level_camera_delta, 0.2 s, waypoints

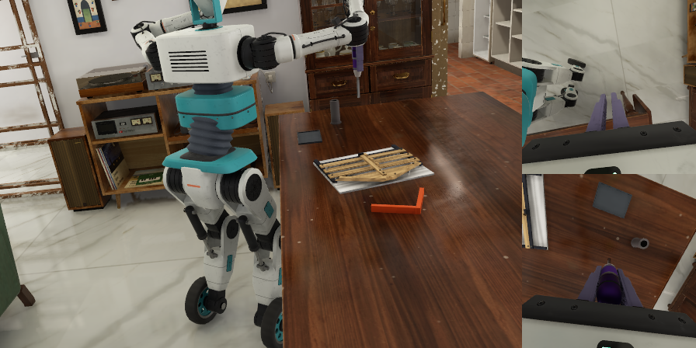R 343 410 2043, 0 100 0, -15 0 99, 35. L -243 394 2228, 0 100 0, 9 0 100, 12. Base. Camera 663, -5 37 93, 99 13 0

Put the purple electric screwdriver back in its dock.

R484499522500519500465 L500500500 B500500500
